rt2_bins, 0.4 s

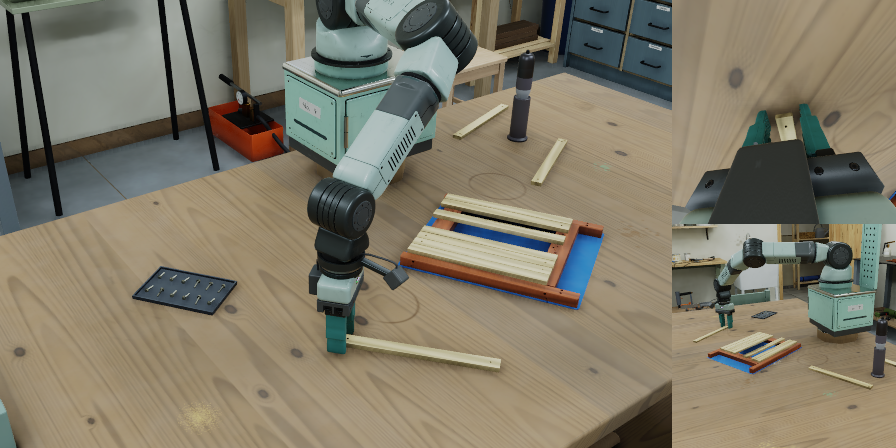R 463 -387 13, 0 0 -100, -64 77 0, 40. Camera 1258 -960 778, -71 50 -50, 58 82 0

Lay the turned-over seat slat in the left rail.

0 132 132 140 128 128 128 118
